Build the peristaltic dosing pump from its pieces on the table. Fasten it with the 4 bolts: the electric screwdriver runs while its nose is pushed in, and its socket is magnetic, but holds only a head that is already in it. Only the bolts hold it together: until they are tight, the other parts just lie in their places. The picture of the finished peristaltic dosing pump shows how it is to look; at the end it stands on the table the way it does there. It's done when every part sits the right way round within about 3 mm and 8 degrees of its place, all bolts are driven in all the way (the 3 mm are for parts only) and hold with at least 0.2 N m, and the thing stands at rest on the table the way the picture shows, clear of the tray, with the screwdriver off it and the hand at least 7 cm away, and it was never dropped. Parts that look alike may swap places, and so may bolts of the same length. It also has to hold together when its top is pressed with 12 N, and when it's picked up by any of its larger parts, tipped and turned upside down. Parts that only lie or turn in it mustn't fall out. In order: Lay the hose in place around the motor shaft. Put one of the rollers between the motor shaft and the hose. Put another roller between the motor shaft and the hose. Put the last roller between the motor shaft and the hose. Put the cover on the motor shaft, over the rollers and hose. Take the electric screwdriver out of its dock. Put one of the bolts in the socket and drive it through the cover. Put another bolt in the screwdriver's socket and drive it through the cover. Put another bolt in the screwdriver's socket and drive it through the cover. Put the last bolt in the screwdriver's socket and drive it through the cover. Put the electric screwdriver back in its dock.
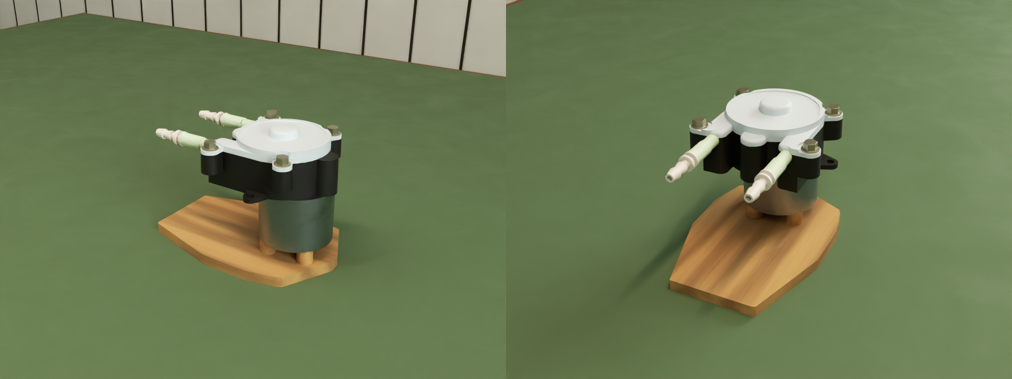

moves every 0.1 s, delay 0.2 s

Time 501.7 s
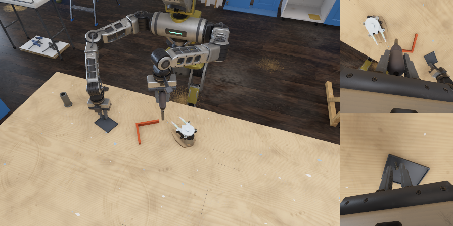C550 R407752446500600501600500492018e400672513 L493682411499600501400499491032e552645450

R500505499
R499503500
R499501500500500500503
R500500500500500500491
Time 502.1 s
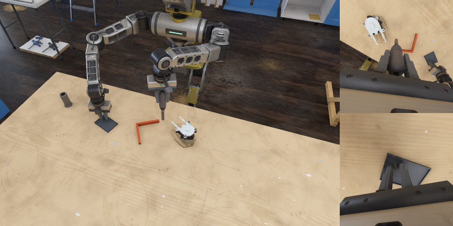C550 R407754445500600501600500492018e401673512 L493682411499600501400499491032e552645450

hold
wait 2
R499500500
R498500498
R498500496
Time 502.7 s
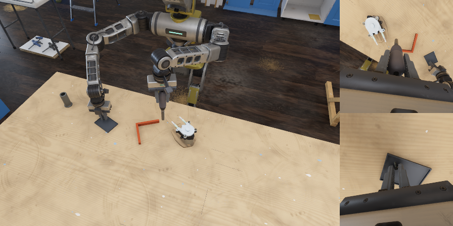C550 R407754445500600501600500492011e401673512 L493682411499600501400499491032e552645450

R498500495
R498500495
R499500496
R499499497500500500506
